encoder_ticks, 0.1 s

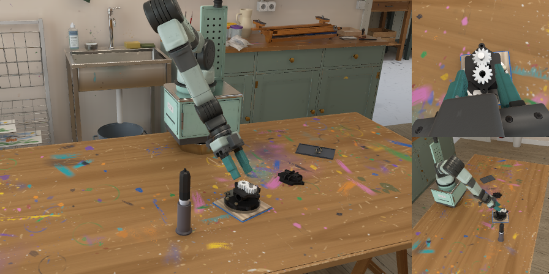R joints 42 54 34 130 -13 -27 -40, 472 -41 115, 61 29 -74, 43 -90 -1, 46. Camera 1626 -619 775, -86 34 -39, 35 94 4
2531,2664,2432,3531,1904,1736,1591,46

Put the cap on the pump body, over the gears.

2531,2658,2435,3532,1907,1744,1595,51
